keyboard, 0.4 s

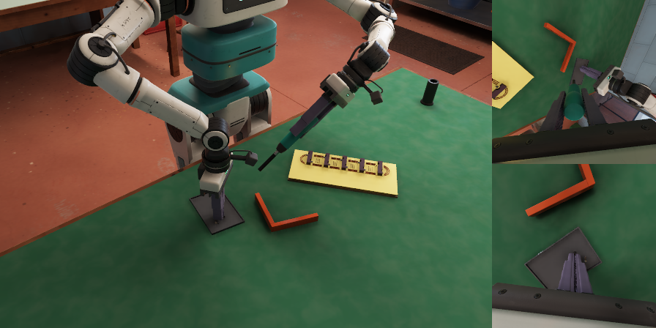R -61 839 821, 0 100 0, -24 0 -97, 2. L 145 654 940, -67 70 -24, -41 -62 -67, 35. Base. Camera 854, 1 63 78, 100 -1 0

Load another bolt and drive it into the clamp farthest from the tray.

R> d3 r16 w5 k1 q3 l3 L> a17 f1 s6 x10
